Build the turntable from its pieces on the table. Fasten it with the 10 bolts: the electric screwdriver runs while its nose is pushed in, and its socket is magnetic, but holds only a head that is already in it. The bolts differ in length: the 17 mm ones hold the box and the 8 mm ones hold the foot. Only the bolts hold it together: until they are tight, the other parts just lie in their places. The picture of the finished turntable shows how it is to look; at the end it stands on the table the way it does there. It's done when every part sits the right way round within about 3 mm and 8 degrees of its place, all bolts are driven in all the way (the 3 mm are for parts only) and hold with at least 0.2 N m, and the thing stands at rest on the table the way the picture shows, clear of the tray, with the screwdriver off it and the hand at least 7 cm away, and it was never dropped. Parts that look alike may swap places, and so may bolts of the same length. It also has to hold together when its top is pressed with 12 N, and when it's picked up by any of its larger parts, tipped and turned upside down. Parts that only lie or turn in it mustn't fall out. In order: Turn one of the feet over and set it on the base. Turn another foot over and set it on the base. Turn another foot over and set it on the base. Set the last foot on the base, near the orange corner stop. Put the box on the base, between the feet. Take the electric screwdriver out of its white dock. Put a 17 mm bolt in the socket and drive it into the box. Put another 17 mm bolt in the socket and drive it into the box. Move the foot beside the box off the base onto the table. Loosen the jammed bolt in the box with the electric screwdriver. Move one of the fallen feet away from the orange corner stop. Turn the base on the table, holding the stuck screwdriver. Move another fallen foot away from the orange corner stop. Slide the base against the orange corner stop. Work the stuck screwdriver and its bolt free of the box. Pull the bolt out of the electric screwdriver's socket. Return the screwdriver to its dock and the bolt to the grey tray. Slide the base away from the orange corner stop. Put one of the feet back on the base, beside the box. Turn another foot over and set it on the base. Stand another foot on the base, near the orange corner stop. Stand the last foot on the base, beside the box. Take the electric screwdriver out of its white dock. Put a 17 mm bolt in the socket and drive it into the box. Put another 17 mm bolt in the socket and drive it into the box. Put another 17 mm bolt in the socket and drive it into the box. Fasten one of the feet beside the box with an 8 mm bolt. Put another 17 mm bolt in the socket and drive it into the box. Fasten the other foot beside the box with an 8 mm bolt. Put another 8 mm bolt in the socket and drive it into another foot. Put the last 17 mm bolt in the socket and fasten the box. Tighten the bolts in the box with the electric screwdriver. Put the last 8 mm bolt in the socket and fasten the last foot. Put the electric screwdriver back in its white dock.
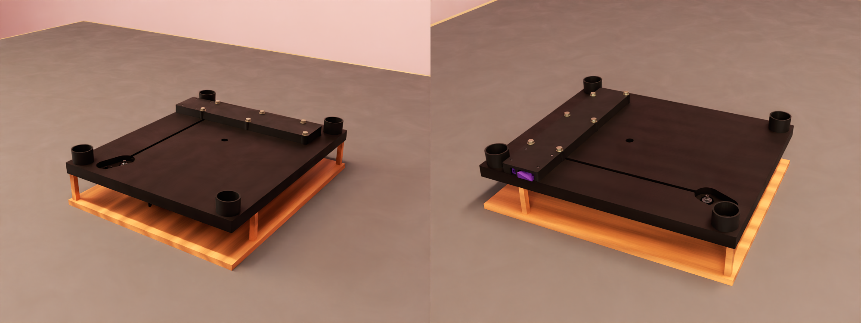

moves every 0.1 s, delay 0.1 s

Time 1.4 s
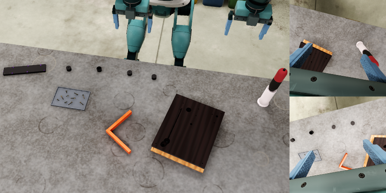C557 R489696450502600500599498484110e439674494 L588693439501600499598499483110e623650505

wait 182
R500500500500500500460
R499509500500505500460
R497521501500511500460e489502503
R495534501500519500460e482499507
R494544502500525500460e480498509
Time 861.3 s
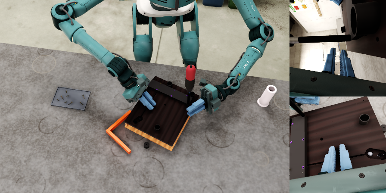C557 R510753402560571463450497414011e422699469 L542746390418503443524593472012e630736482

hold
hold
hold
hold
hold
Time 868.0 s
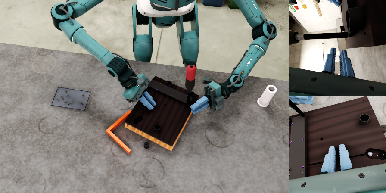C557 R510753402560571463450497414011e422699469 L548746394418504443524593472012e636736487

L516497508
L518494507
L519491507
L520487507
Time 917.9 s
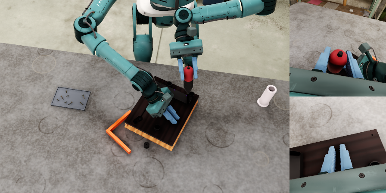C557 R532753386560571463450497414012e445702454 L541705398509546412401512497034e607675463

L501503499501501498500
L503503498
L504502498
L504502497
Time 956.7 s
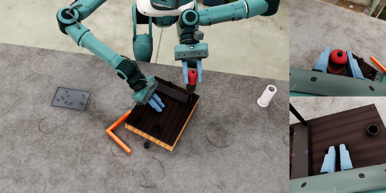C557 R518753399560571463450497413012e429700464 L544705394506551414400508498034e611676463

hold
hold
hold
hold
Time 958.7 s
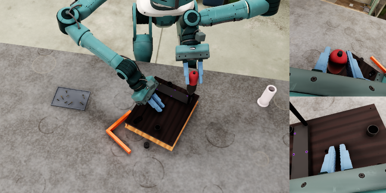C557 R518753399560571463450497413012e429700464 L545705393505553415400507498034e612677464

hold
hold
hold
hold
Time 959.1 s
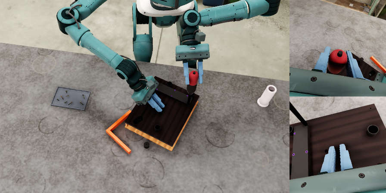C557 R518753399560571463450497413012e429700464 L545705393505553415400507498034e612677464

L505503492
L507503491500500498500
L508504490
L509504490
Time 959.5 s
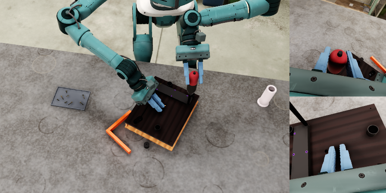C557 R518753399560571463450497413012e429700464 L545705393504553415400506499034e612677464

hold
L508504490
hold
L507504490499499497500
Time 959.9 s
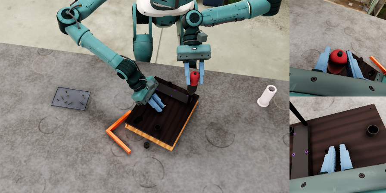C557 R518753399560571463450497413012e429700463 L545705393504553416400505499034e613677464

hold
hold
hold
hold
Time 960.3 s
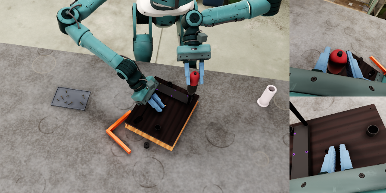C557 R518753399560571463450497413012e429700463 L545705393504553416400505499034e613677464

hold
hold
hold
hold
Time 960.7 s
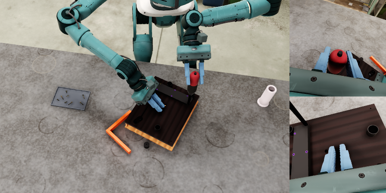C557 R518753399560571463450497413012e429700463 L545705393504553416400505499034e613677464

L508504491
L509504490
hold
L509504490500498498500
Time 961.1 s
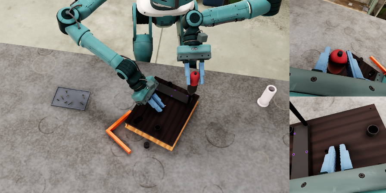C557 R518753399560571463450497413012e429700463 L546705393504553415400505499034e613677464

L508504490
hold
hold
R497525499
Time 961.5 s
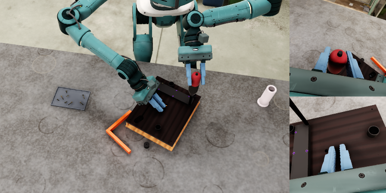C557 R519753399561571463450497413012e429700463 L547705392504553416400506498034e613677464

hold
hold
hold
hold
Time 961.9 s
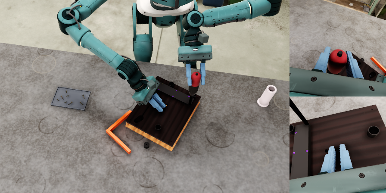C557 R519753399561570463450498413012e429700463 L547705392504553415400506498034e613677464

hold
hold
hold
hold
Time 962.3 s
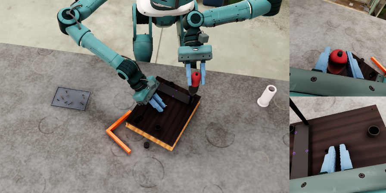C557 R519753399561570463450498413012e429700463 L547705392504553416400506498034e613677464

hold
hold
hold
L506504492
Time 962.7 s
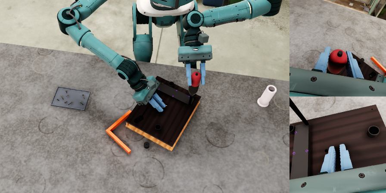C557 R519753399561570463450498413012e429700463 L547705392505553415400506498034e613677464

L508504493500499500500
L510504493
L510504493501499501500
hold
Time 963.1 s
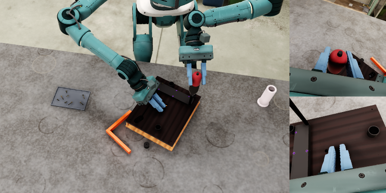C557 R519753399561570463450498413012e429700463 L548705392503553415400504498034e615678464

L508504493
hold
hold
hold
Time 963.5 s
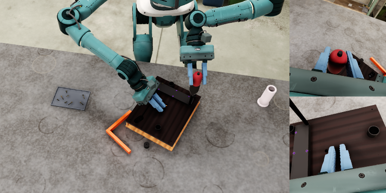C557 R519753399561570463450498413012e429700463 L548705392503553415400503499034e615678464

hold
hold
hold
hold
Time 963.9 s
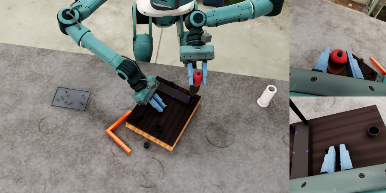C557 R519753399561570463451498413012e429700463 L548705392503553415400503499034e615678464

hold
hold
hold
hold
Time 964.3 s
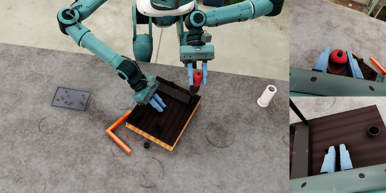C557 R519753399561570463451498413012e429700463 L548705392503553415400503499034e615678465

L507505492
L507505491
hold
R497526500 L507506490502498499500
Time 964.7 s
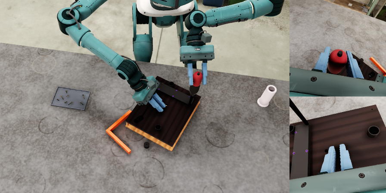C557 R519753399561570463451498413012e429700463 L548705392503553415400503499034e615678464

hold
hold
R496527500
hold
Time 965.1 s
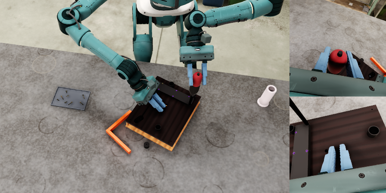C557 R519753399561570463450497413012e429700463 L548705392503554416400503498034e615678464

hold
hold
hold
hold
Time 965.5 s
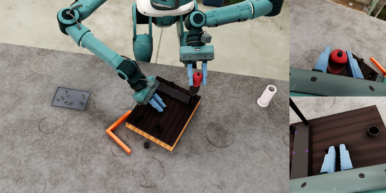C557 R519753399561570463450497413012e429700463 L548705392503554416400503498034e615678464

hold
hold
hold
L507505491501499499500
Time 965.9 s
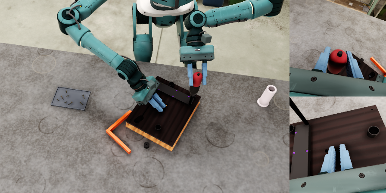C557 R519753399561570463450497413012e429700463 L548705392503554416400503498034e615678464

hold
hold
L508505490
L508505490501499500500
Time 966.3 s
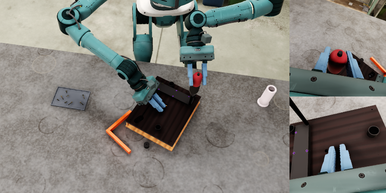C557 R519753399561570463450497413012e429700463 L548705392503554416400503498034e615678464

L509505490
hold
hold
hold
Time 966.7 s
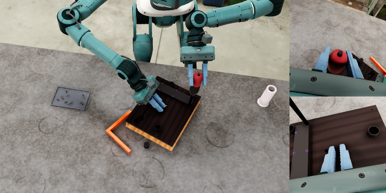C557 R519753399561570463450497413012e429700463 L548705392502554416400502499034e615678464

hold
R498527502
hold
hold
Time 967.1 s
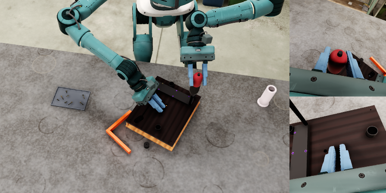C557 R519753399561570463450497413012e429700463 L548706392502554416400502499034e615678464

hold
hold
hold
hold
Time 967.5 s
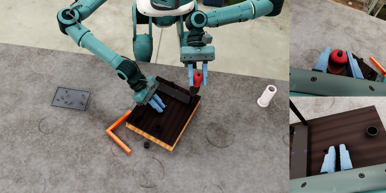C557 R519753398561570462450497413012e429700463 L548706392502554416400502499034e615678464

hold
hold
hold
L508505490501498499500
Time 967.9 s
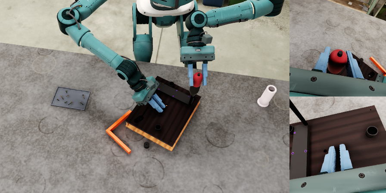C557 R519753398561570462450497413012e429700463 L548706392502554416400502499034e615678464

hold
hold
hold
hold
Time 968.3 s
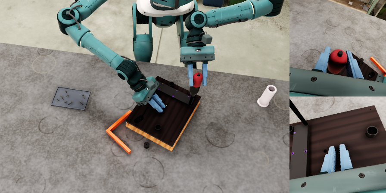C557 R519753398561570462450497413012e429700463 L548706391502555416400502499034e615678464

hold
hold
hold
hold
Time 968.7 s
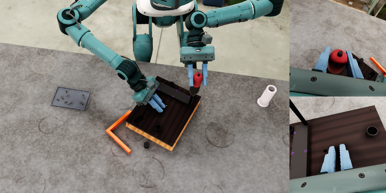C557 R519753398561570462450497413012e429700463 L548706391503555416400502499034e615678464

hold
hold
hold
hold
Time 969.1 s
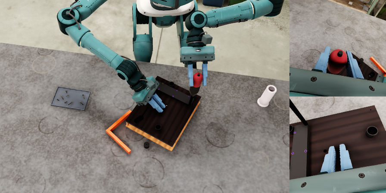C557 R519753398561570462450497413012e429700463 L548706391503555416400502499034e615678464

hold
hold
hold
hold
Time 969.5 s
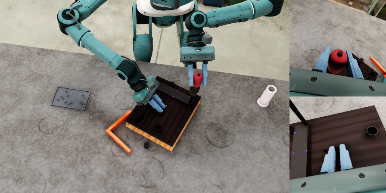C557 R519753398561570462450497413012e429700463 L548706391503555416400502499034e615678464

hold
L508506490
hold
L509506491
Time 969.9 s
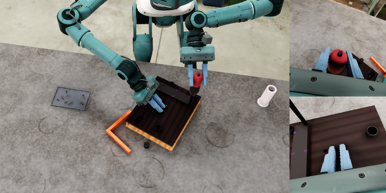C557 R519753398561570462450497413012e429700463 L548706391502555416400502499034e615678464

hold
hold
hold
hold
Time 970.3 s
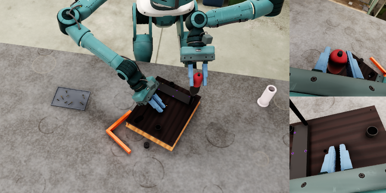C557 R519753398561570462450497413012e429700463 L548706391502555416400502499034e615678464

hold
hold
hold
hold
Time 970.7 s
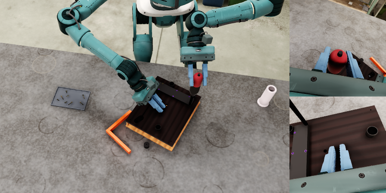C557 R519753398561570462450497413012e429700463 L548706391502555416400502498034e615678464

hold
hold
hold
hold
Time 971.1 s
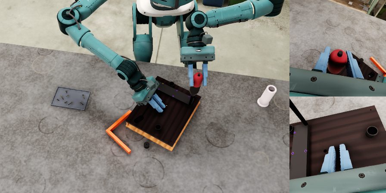C557 R519753398561570462450497413012e429700463 L548706391502555416400502499034e615678464

hold
L509505490
L510505490
L511505491501498499500
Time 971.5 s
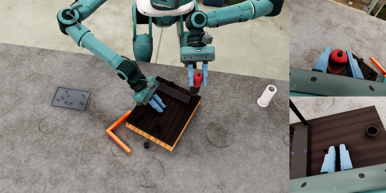C557 R519753398561570462450497413012e429700463 L548706391502555416400502499034e615678464

hold
hold
hold
hold
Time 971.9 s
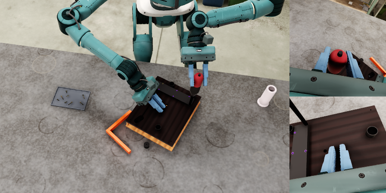C557 R519753398561570462450497413012e429700463 L549706391502555416400501498034e616678464

hold
hold
hold
hold
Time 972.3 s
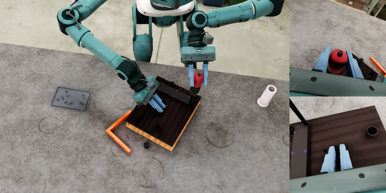C557 R519753398561570462450497413012e429700463 L549706391502555416400501499034e616678464

hold
hold
hold
hold
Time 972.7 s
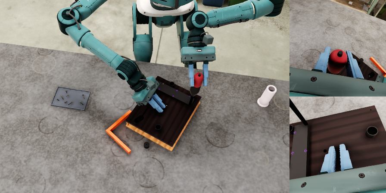C557 R519753398561570462450497413012e429700463 L549706391502555416400501498034e616678465

hold
hold
L509505491501499498500
L510505491
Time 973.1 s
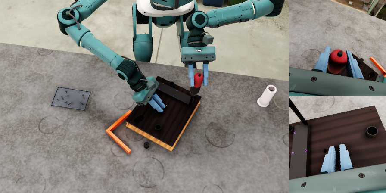C557 R519753398561570462450497413012e429700463 L549706391502555416400501499034e616678465

hold
hold
hold
hold
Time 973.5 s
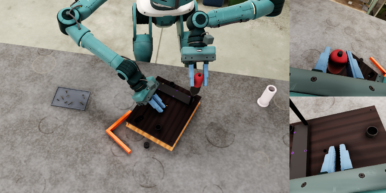C557 R519753398561570462450497413012e429700463 L549706391502555416400501499034e616678465

hold
hold
hold
hold
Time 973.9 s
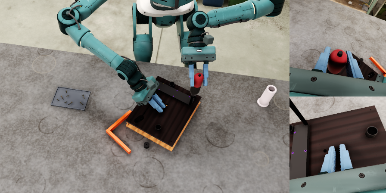C557 R519753398561570462450497413012e429700463 L549706391502555416400501499034e616678465

hold
hold
hold
hold
